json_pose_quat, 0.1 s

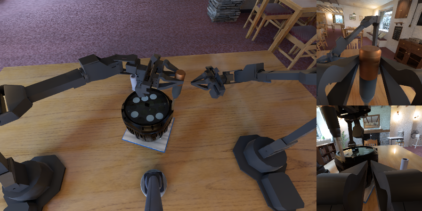R 333 -202 216, -6 100 -5, 100 6 -1, 5. L 234 -108 346, -31 -94 -10, -95 31 2, 31. Head -6 54. Camera -87 -8 659, 59 -6 -81, -10 -99 0
{"right": {"position": [0.333, -0.202, 0.216], "rotation": [0.503, -0.499, -0.528, -0.468], "gripper": 0.005}, "left": {"position": [0.234, -0.108, 0.346], "rotation": [0.546, 0.441, -0.598, 0.387], "gripper": 0.031}, "head": [-0.104, 0.942]}

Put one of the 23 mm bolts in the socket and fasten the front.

{"left": {"position": [0.234, -0.108, 0.349], "gripper": 0.026}}
